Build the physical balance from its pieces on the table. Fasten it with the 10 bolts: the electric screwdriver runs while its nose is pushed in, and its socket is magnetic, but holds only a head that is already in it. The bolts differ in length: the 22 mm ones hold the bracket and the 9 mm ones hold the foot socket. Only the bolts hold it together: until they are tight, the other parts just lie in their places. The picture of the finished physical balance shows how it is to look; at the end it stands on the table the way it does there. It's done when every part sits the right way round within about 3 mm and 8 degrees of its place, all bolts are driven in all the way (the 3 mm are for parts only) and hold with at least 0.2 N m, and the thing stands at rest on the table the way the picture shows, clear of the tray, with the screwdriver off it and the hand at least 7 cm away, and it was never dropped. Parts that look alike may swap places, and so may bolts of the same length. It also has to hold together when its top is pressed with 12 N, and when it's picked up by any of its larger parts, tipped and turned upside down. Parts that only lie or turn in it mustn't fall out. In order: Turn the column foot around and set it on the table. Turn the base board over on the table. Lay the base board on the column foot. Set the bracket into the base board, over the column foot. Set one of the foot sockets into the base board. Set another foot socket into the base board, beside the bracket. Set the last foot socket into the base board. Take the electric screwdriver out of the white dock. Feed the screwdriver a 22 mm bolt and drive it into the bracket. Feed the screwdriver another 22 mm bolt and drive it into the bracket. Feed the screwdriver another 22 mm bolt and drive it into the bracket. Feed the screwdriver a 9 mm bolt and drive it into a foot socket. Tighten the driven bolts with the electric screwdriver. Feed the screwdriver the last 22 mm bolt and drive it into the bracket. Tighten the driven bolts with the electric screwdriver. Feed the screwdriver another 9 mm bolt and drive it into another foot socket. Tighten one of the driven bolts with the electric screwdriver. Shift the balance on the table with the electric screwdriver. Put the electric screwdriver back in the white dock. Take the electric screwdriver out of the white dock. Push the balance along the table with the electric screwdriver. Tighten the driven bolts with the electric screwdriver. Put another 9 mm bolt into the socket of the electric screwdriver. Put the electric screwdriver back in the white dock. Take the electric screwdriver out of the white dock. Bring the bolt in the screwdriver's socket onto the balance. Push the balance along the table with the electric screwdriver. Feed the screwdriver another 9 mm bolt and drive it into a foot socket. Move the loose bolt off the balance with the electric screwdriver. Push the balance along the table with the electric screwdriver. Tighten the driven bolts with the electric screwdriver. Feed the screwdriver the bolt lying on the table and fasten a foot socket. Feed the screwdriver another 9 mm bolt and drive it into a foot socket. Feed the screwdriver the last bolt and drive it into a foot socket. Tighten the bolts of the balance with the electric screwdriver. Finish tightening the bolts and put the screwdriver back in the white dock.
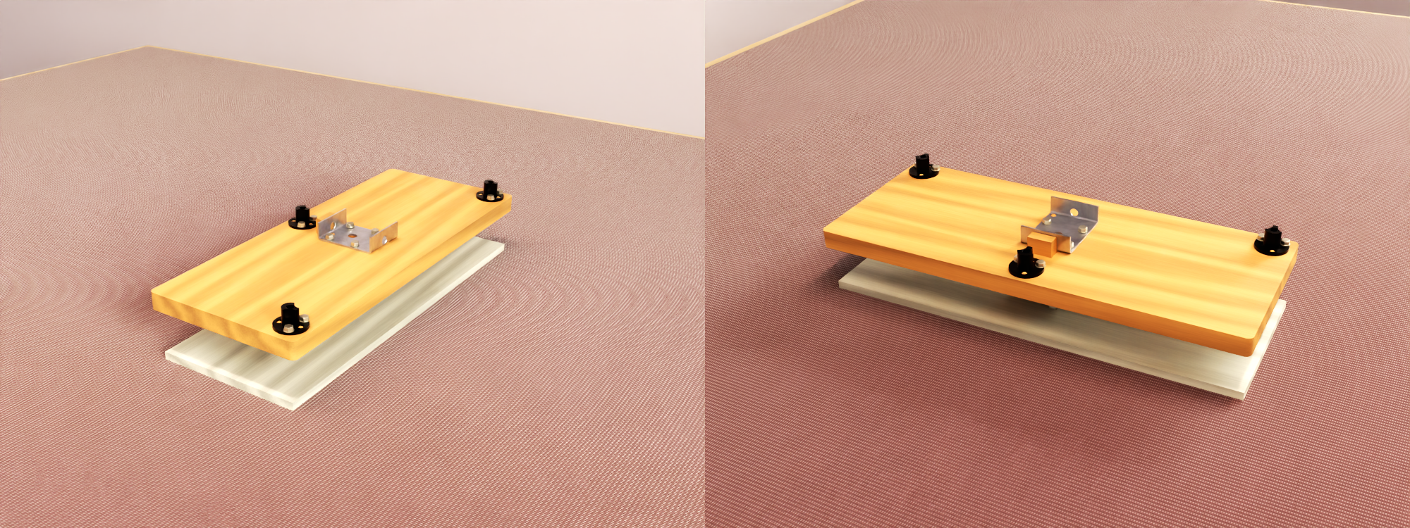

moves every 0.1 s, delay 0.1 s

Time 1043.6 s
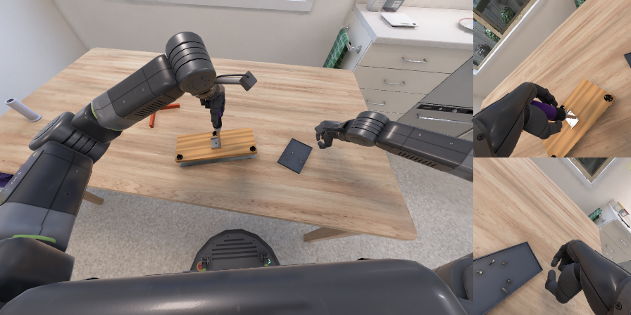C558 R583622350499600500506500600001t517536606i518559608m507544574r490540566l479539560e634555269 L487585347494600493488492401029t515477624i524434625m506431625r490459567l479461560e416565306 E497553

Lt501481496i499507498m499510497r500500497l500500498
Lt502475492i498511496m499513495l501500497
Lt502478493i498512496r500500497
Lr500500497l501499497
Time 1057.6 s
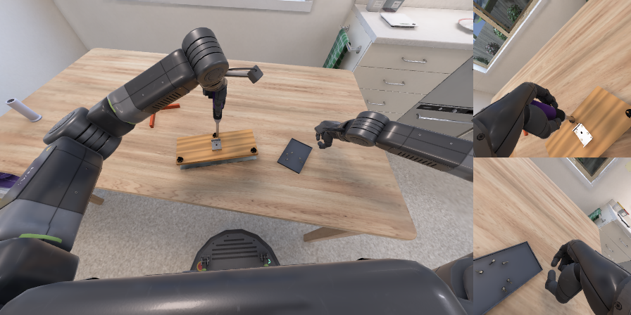C557 R583623349499600500507500600001t517536606i518559608m507544574r490540566l479539560e633555267 L488587357489599496494495400017t523469623i523439624m506435624r489458556l478458551e421565308 E497553

Lt487481492i498512495m500514494
Lt485484493i498511496
Lt485483492
L496507499t484484493i499508497m500513495r501499500
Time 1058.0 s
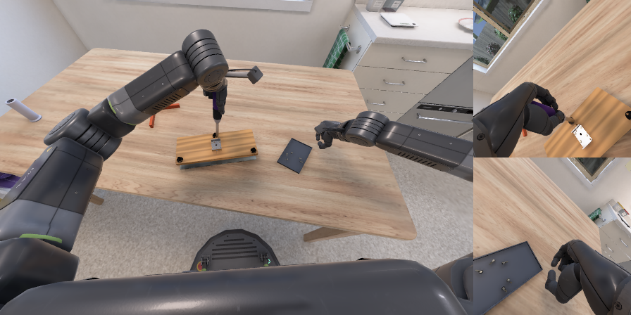C557 R583623349499600500507500600001t517536606i518559608m507544574r490540566l479539560e633555267 L488587357490599496494496400011t526464622i523441623m506435624r489458556l478458551e421565308 E497553

L496504498t482486494
L496501498i499506498m500512496
L497499498t482487495
L497498499i499505498
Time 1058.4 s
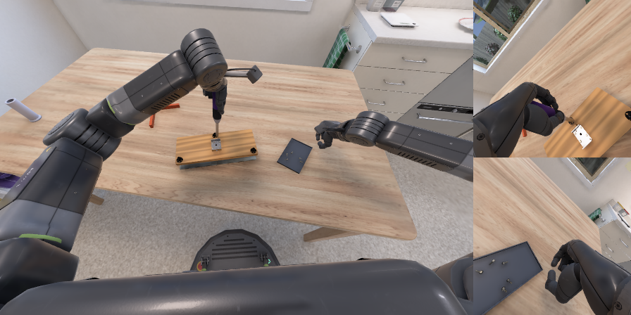C558 R585625346499600500506500600001t517536606i518559608m507544574r490540566l479539560e636558265 L490589354490599496494496400011t525465622i524441623m506435624r489457556l478458551e423568305 E497553

Lm500511495
Lt482487494
Li499504499m500511496
hold
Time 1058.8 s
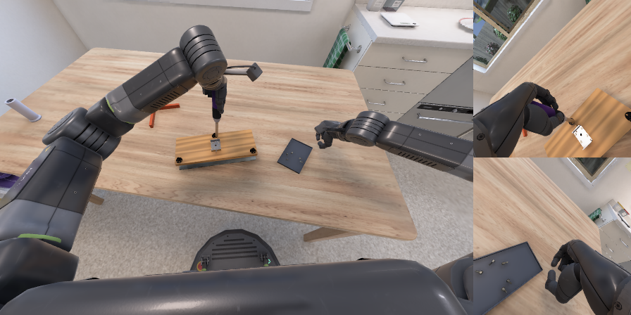C558 R585625346499600500506500600001t517536606i518559608m507544574r490540566l479539560e636558264 L490588354491599496494495400012t525466622i524442623m506435624r489457556l478458551e423567305 E497553

hold
hold
Li499503499
hold
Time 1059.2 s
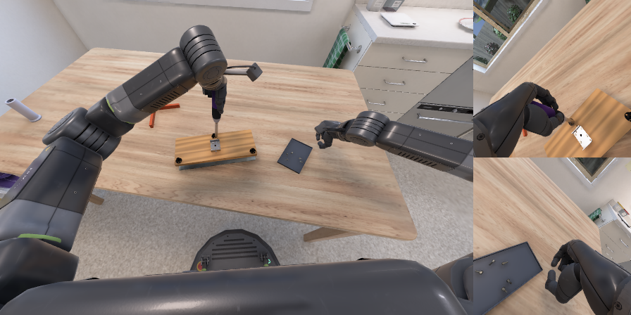C558 R586625346499600500506500600001t517536606i518559608m507544574r490540566l479539560e636558264 L490588354490599496494495400012t524466622i523442623m506435624r489457556l478458551e424567305 E497553

Lm501510496
hold
hold
Li500502499m500509496
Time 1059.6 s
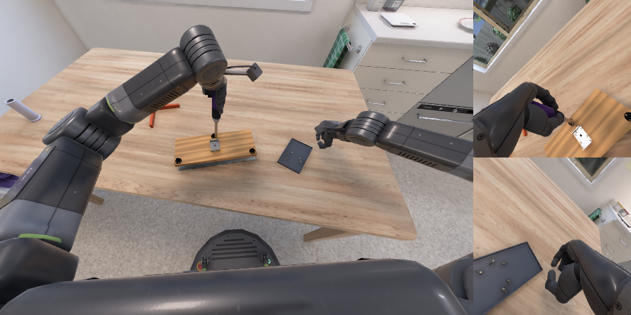C558 R586625346499600500506500600001t517536606i518559608m507544574r490540566l479539560e636558264 L490589354490599495494495400013t524466622i523442623m507435624r489457556l478458551e424567305 E497553

Lm499509496
hold
hold
hold
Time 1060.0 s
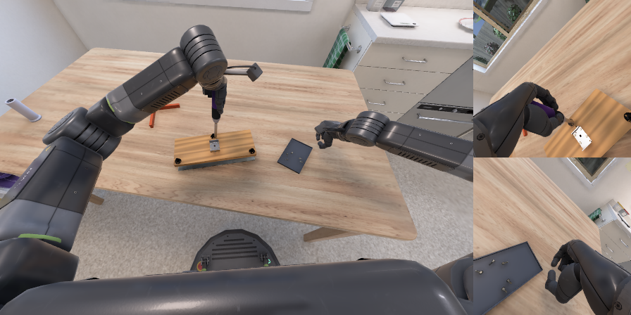C558 R586625346499600500506500600001t517536606i518559608m507544574r490540566l479539560e636558265 L490589354490599495494495400013t523466622i523442623m507435624r489457556l478458551e424567305 E497553

Lt491488496i500501500
Lt494494499m500504499
L498500499t500501500i500499500m500499500r500501500
L493498498499500499500r500500499
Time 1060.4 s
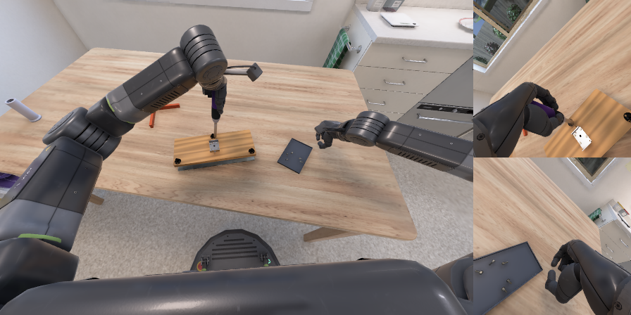C558 R586625346499600500506500600001t517536606i518559608m507544574r490540566l479539560e636558265 L490589354490599495494495400013t524467623i524442623m507435624r489457556l478458551e424567305 E497553

L487496498498500495500t499502500i500498500m500498500r500499500
L486496498498500494500t498502500i500498500m500498500r500499500
L492497499t498504500i500496500m500497500
L497498500t497503500m500497500r500500499
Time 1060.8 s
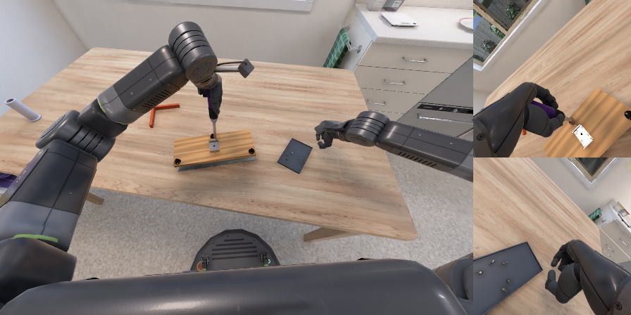C558 R585625346499600500506500600001t517536606i518559608m507544574r490540566l479539560e636558264 L486588354495600493494493400019t525469623i524439623m507432625r489457557l478458551e420568303 E497553

L500500500t498502500i500497500m500499500
Lt498501500i500499500m500501500
L499501498
Li500501500
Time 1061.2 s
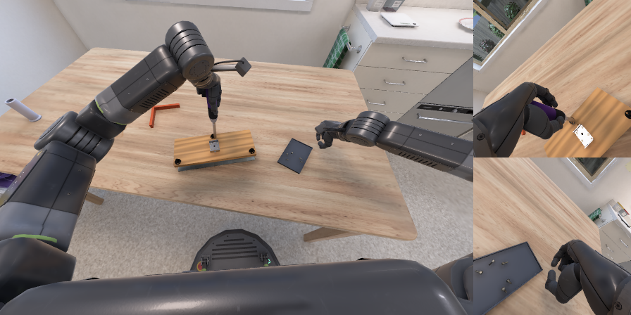C558 R584622350499600500506500600001t517536606i518559608m507544574r490540566l479539560e634554269 L484585358495600493494493400025t523473623i524436623m507431625r489457557l478458551e417565306 E497553

hold
L499501499t499499500
hold
Lt500499500
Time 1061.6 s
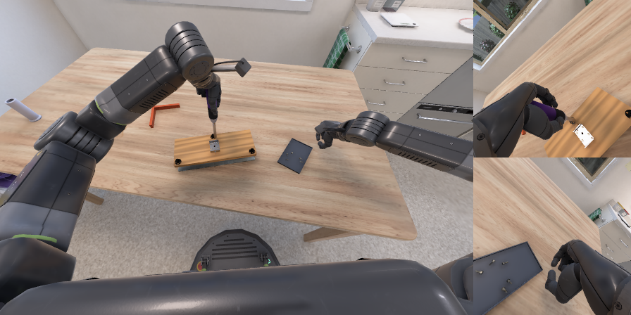C558 R583622350499600500506500600001t517536606i518559608m507544574r490540566l479539560e634554269 L484585358495600493494493400024t523473623i524436623m507431625r489457556l478458551e417565306 E497553

Lr500500499
hold
Lt500498500
hold
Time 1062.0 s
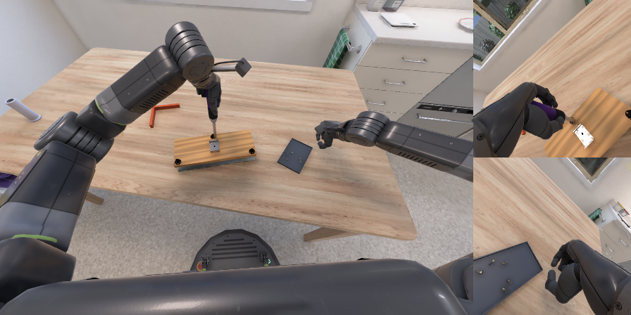C558 R586625346499600500506500600001t517536606i518559608m507544574r490540566l479539560e636558264 L486588354495600493493493400024t523473623i524436623m507431625r489457556l478458551e420568303 E497553

hold
Lt500498499r501500498
Lt492503501i500496502m499501501r501503509l501503509
L499501498t492504502i500499502m499504501r501503510
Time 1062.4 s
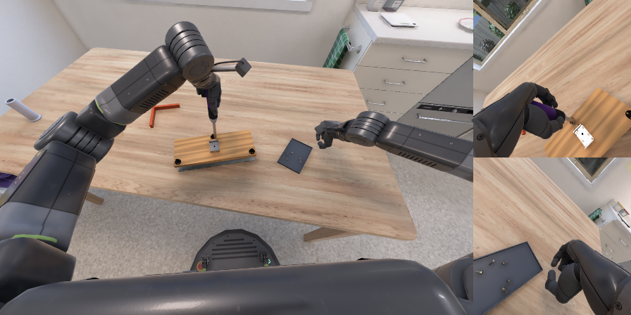C558 R586625346499600500506500600001t517536606i518559608m507544574r490540566l479539560e636558264 L486588354495600493493493400024t523473623i524436624m507431625r489457556l478459551e420568303 E497553

Lt493504501i500501501
L499501498i500504500m500505499
Li500505500m500501499
Lt499500500i500504500
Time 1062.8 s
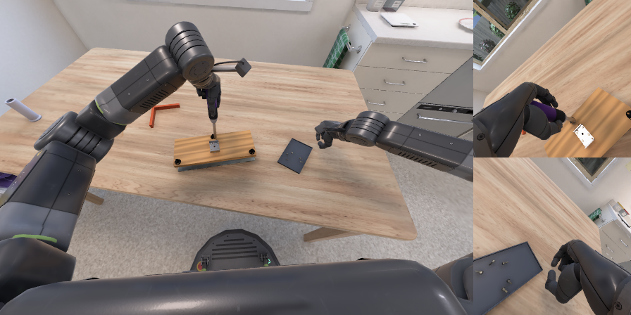C558 R583622350499600500506500600001t517536606i518559608m507544574r490540566l479539560e634555269 L484585357495600493494493400027t516478624i524436625m506434626r490460565l479461560e417565306 E497553

Li500505500
Lt500495499i499502499m500503499
Lt501485497i498505498m500507498r500499499l500499498
Lt502477494i498510496m500511496r500500497l501500497
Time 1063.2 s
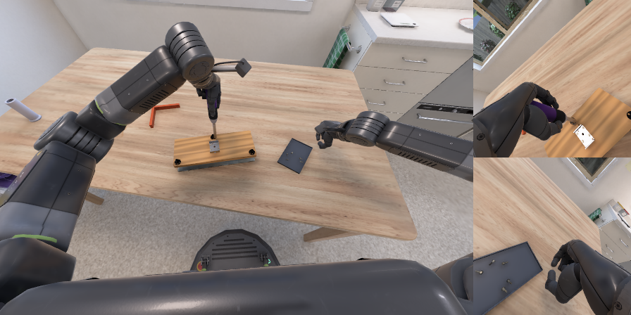C558 R583622350499600500506500600001t517536606i518559608m507544574r490540566l479539560e634555269 L484585357495600493494493400024t516476624i524439625m506435625r490460565l479461560e417565306 E497553

Lt502476493i498512496m499512495r500500497l501500497
Lr500500497l501500497
Lt501477493e510519499
Lr500500497l500500498
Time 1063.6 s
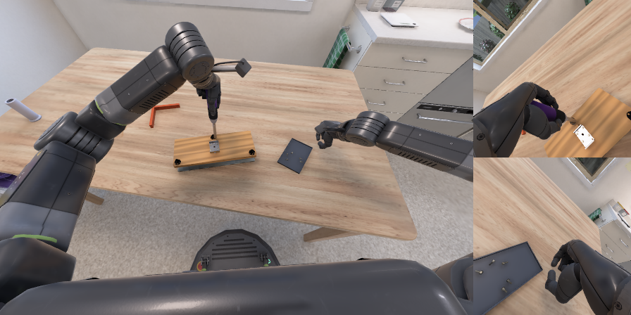C558 R586625346499600500506500600001t517536606i518559608m507544574r490540566l479539560e636558264 L486588354495600493493493400021t516475624i524440625m505436625r490460563l479461556e421571303 E497553

L500501499499500500500m500511496l500500498
L501500502498500502500l500500498
L503500505495500503500r500500497l500499498
L506500508493501505500l500499498
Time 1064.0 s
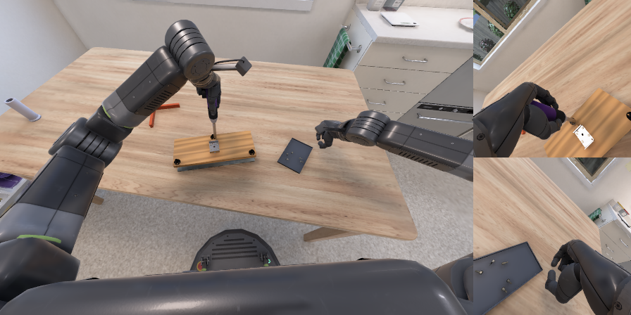C558 R583622350499600500506500600001t517536606i518559608m507544574r490540566l479539560e634554269 L484584358494599491494491401021t516474624i523440625m506436625r490460561l479461554e422568307 E497553

L507500510492500506500r500499497
L509500510492500506500l500499499e521480510
L509500510491500506500t500477493r500499497l500499499e520474509
L508500511491500506500e521472509
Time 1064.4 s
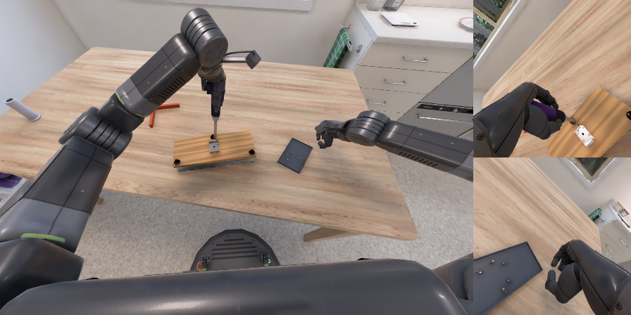C558 R583622350499600500506500600001t517536606i518559608m507544574r490540566l479539560e634554268 L487585362486597480495479402021t516474624i524440625m506436625r489459559l478459552e430561311 E497553

L508501512492500506500l500499499e523473508
L509501512492500507500t500478493r500499498e526474507
L509501512492500507500
L508501511492500506500e533482503
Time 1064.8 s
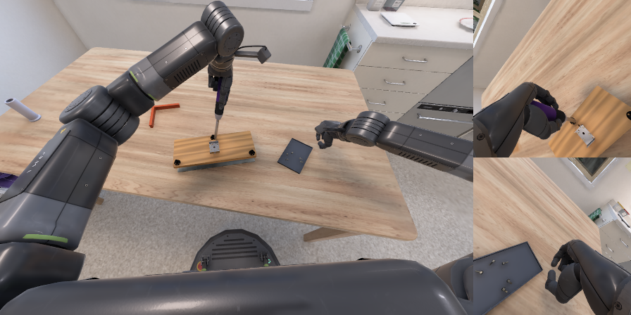C558 R583622350499600500506500600001t517536606i518559608m507544574r490540566l479539560e634555268 L491587366477592468498466406021t516474624i524440625m506436625r489458558l478458551e440552314 E497553

L506499509494500505500r500499498
L503497505496500503500
L502494502e512489500
L500487501e506483500
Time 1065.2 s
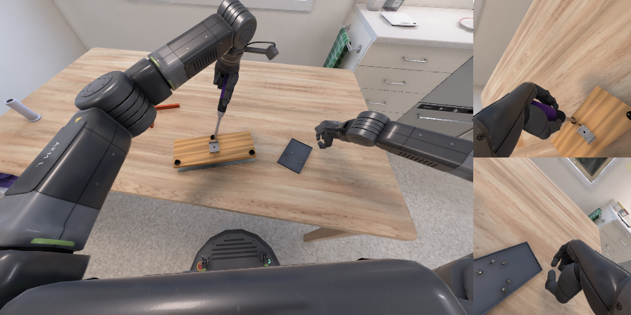C558 R585625346499600500506500600001t517536606i518559608m507544574r490540566l479539560e636558264 L495590365472588461499459409021t516474624i524440625m506436625r489458557l478458551e450551310 E497553

L500483500
L500484499e503484499
L500486498
L499490499
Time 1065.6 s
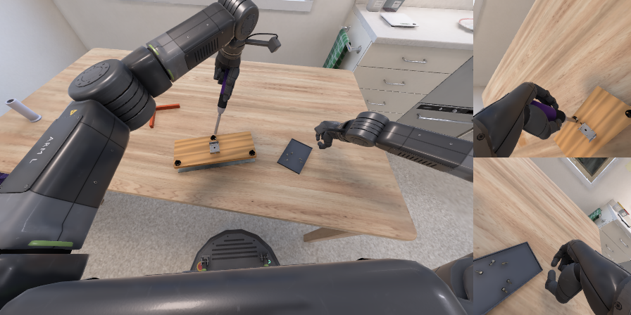C558 R585626346499600500506500600001t517536606i518559608m507544574r490540566l479539560e636558264 L496586366472587460499458409021t516474624i524440625m506436625r489458557l478458551e451546310 E497553

hold
hold
hold
Lt499478493
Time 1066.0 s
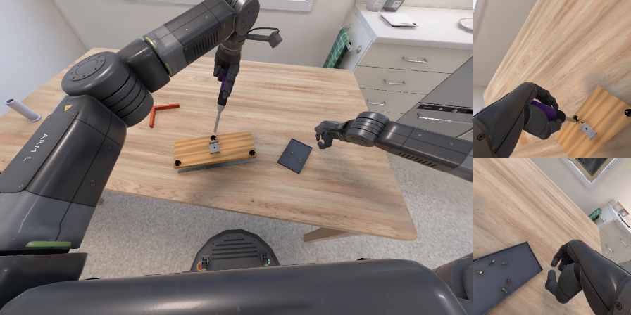C558 R585625346499600500506500600001t517536606i518559608m507544574r490540566l479539560e636558264 L496584366472587460499459409021t516474624i524440625m506436625r489458557l478458551e451544310 E497553

hold
hold
hold
hold
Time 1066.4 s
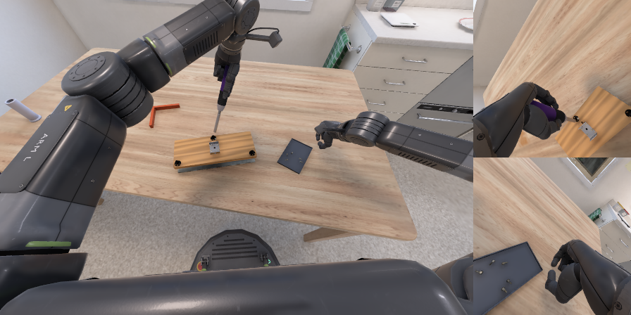C558 R585625346499600500506500600001t517536606i518559608m507544574r490540566l479539560e636558264 L496584366472587460499459409021t515474624i524440625m506436625r489458557l478458551e451544310 E497553

hold
hold
hold
hold
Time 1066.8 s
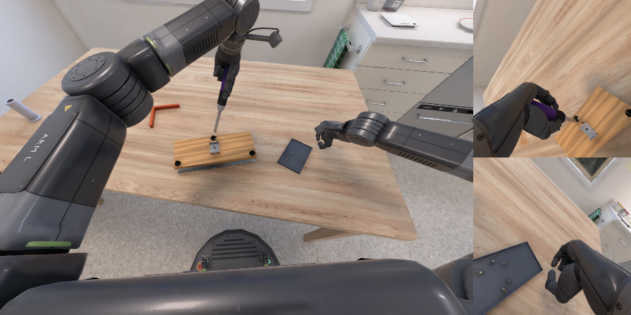C558 R586625346499600500506500600001t517536606i518559608m507544574r490540566l479539560e636558264 L496584366472587460499459409021t515474624i524440625m506436625r489458557l478458551e451544310 E497553

hold
hold
hold
hold
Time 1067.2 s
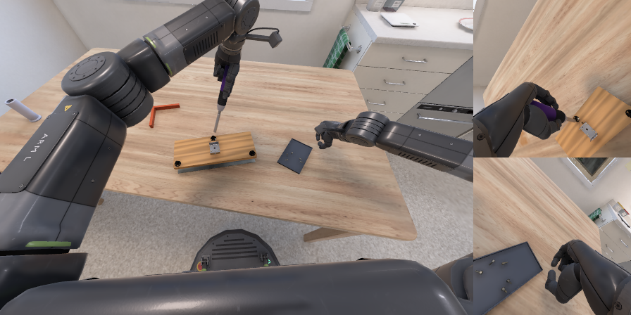C558 R586625346499600500506500600001t517536606i518559608m507544574r490540566l479539560e636558264 L496584366472587460499459409021t515474624i524440625m506436625r489458557l478458551e451544310 E497553

hold
hold
hold
hold
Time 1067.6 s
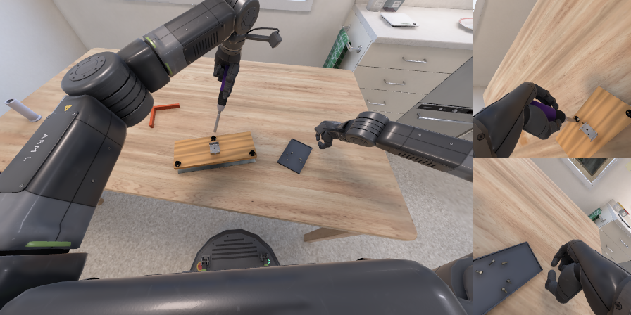C558 R586625346499600500506500600001t517536606i518559608m507544574r490540566l479539560e636558264 L496584366472587460499459409021t515474624i524440625m506436625r489458557l478458551e451544310 E497553

hold
hold
hold
hold
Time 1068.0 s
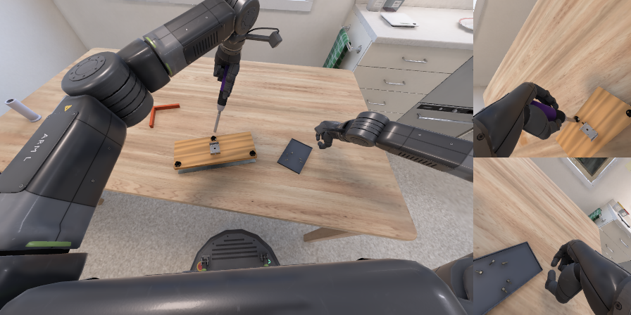C558 R585625346499600500506500600001t517536606i518559608m507544574r490540566l479539560e636558264 L496584366472587460499459409021t515474624i524440625m506436625r489458557l478458551e451544310 E497553

hold
hold
hold
hold
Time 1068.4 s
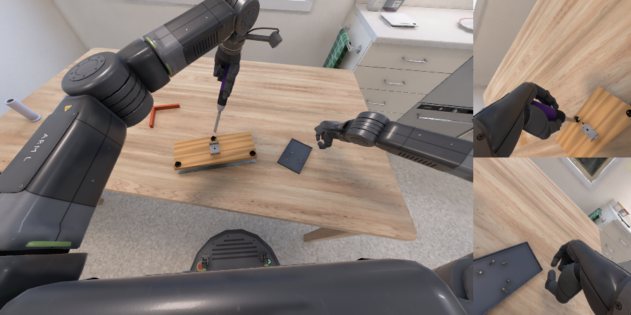C558 R585625346499600500506500600001t517536606i518559608m507544574r490540566l479539560e636558264 L496584366472587460499459409021t515474624i524440625m506436625r489458557l478458551e451544310 E497553

hold
hold
hold
hold
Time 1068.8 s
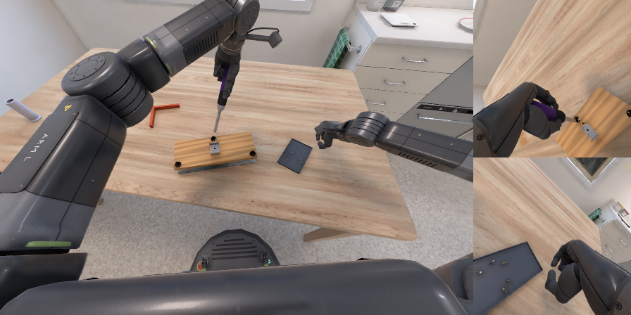C558 R585625346499600500506500600001t517536606i518559608m507544574r490540566l479539560e636558264 L496584366472587460499459409021t515474624i524440625m506436625r489458557l478458551e451544310 E497553

hold
hold
hold
hold
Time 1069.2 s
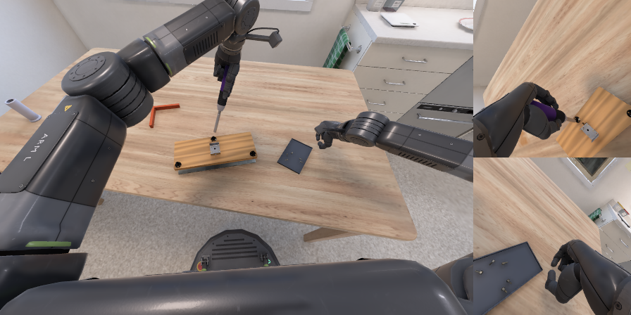C558 R585625346499600500506500600001t517536606i518559608m507544574r490540566l479539560e636558264 L496584366472587460499459409021t515474624i524440625m506436625r489458557l478458551e451544310 E497553

hold
hold
hold
Lm500511496
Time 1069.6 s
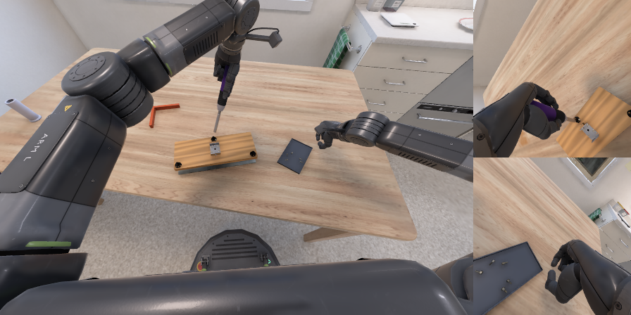C558 R586625346499600500506500600001t517536606i518559608m507544574r490540566l479539560e636558264 L496584366472587460499459409021t515474624i524440625m506436625r489458557l478458551e451544310 E497553

hold
hold
hold
hold
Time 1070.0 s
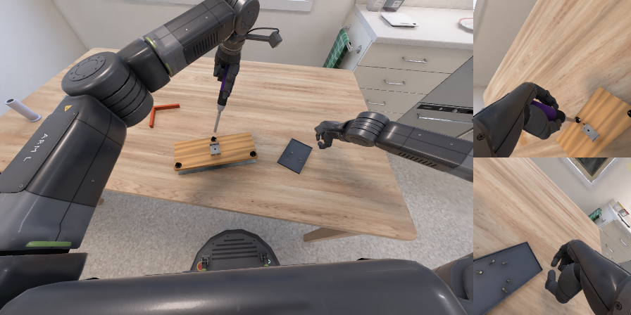C558 R586625346499600500506500600001t517536606i518559608m507544574r490540566l479539560e636558264 L496584366472587460499459409021t515474624i524440625m506436625r489458557l478458551e451544310 E497553

hold
hold
hold
hold
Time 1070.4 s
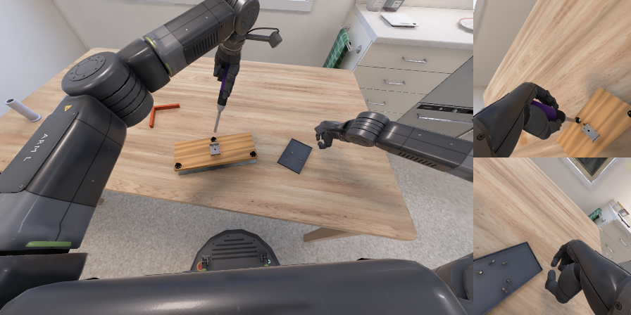C558 R585625346499600500506500600001t517536606i518559608m507544574r490540566l479539560e636558264 L496584366472587460499459409021t515474624i524440625m506436625r489458557l478458551e451544310 E497553

hold
Lt499478493
hold
hold
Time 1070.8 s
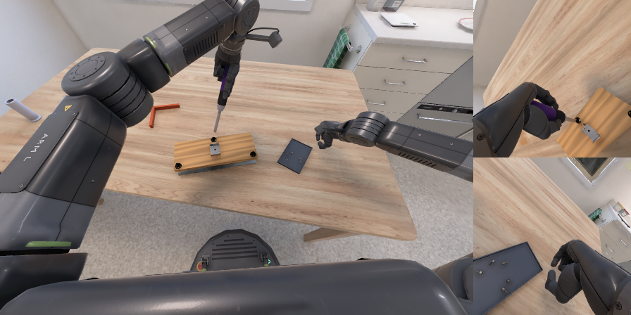C558 R585625346499600500506500600001t517536606i518559608m507544574r490540566l479539560e636558264 L496584366472587460499459409021t515474624i524440625m506436625r489458557l478458551e451544310 E497553

hold
hold
hold
hold
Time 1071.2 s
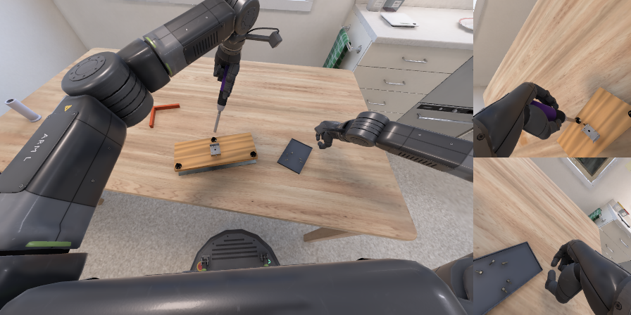C558 R586625346499600500506500600001t517536606i518559608m507544574r490540566l479539560e636558264 L496584366472587460499459409021t515474624i524440625m506436625r489458557l478458551e451544310 E497553

hold
hold
hold
hold
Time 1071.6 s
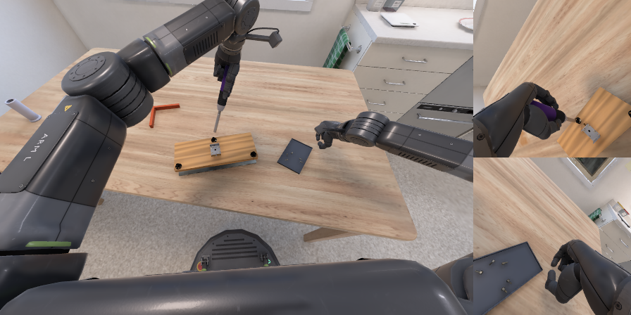C558 R585625346499600500506500600001t517536606i518559608m507544574r490540566l479539560e636558264 L496584366472587460499459409021t515474624i524440625m506436625r489458557l478458551e451544310 E497553

hold
hold
hold
hold
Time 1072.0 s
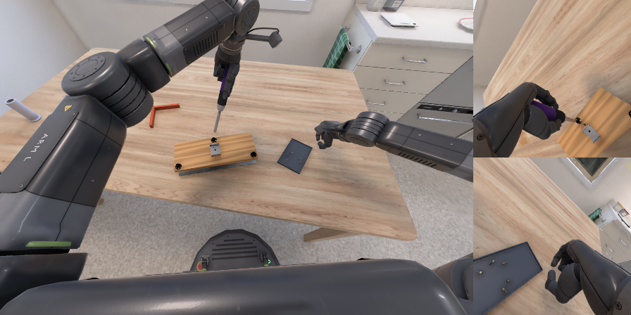C558 R585625346499600500506500600001t517536606i518559608m507544574r490540566l479539560e636558264 L496584366472587460499459409021t515474624i524440625m506436625r489458557l478458551e451544310 E497553

hold
hold
hold
hold
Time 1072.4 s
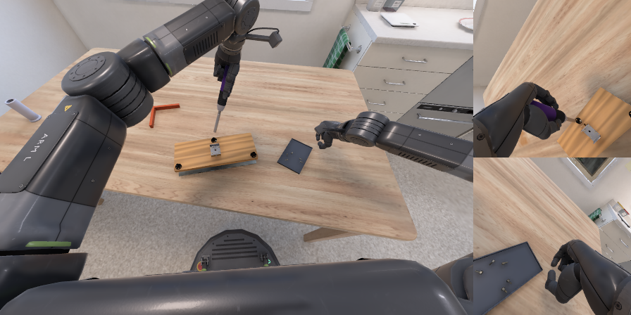C558 R586625346499600500506500600001t517536606i518559608m507544574r490540566l479539560e636558264 L496584366472587460499459409021t515474624i524440625m506436625r489458557l478458551e451544310 E497553

hold
hold
hold
B494498501
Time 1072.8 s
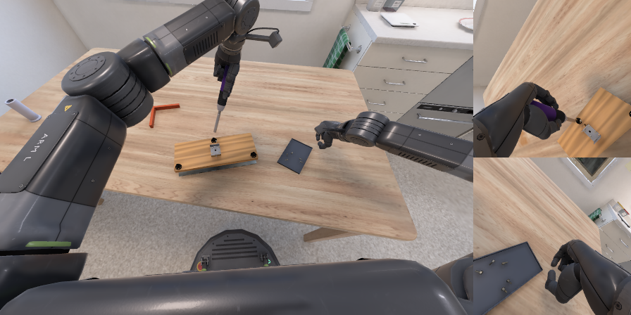C558 R586625346499600500506500600001t517536606i518559608m507544574r490540566l479539560e636558264 L496584366472587460499459409021t515474624i524440625m506436625r489458557l478458551e451544310 E497553

B482495503
B467492505
B456489507
B447486508
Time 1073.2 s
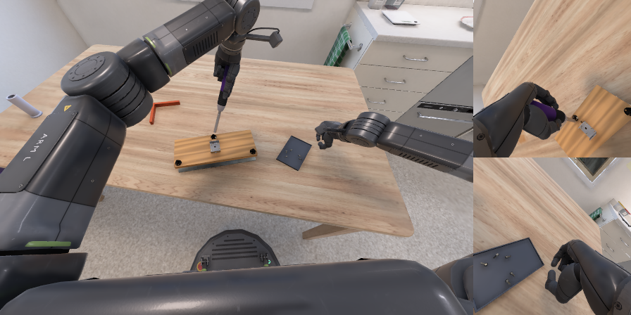C558 R584623345499600499507501600001t517536606i518559608m507544574r490540566l479539560e634555261 L494582366472587460499458409021t515474624i524440625m506435625r489458557l478458551e449541308 E497553

B442484509
L499500501 B441484509
B444485509
B451487508
